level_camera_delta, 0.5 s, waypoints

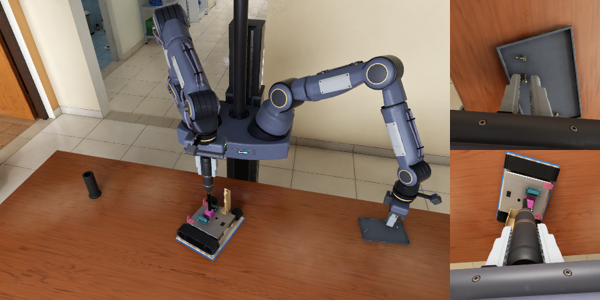R -62 645 709, 0 100 0, -97 0 24, 32. L 553 884 711, 0 100 1, -48 0 -88, 12. Base. Camera 915, -1 62 78, 100 1 0

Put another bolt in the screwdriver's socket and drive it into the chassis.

R500499500500500500468 L500493499
